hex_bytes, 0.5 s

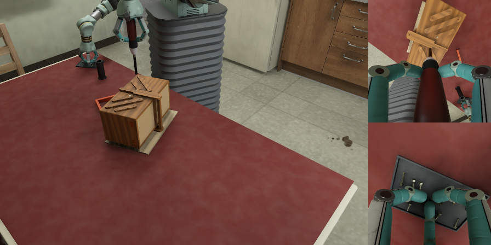R -587 832 1677, -11 99 3, 95 11 -29, 11, tips 0 -14 132, 12 7 132, -11 7 133. L -191 434 1061, -1 100 -1, -85 -1 -53, 27, tips 0 24 132, 19 -10 132, -17 -8 132. Base. Camera 835, 0 61 79, 100 1 0

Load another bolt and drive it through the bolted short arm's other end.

809806816800800800FFF80083C7D97AD7C67C28587CB7C68007FF800800800800E9E800800800800800800800800800800800800
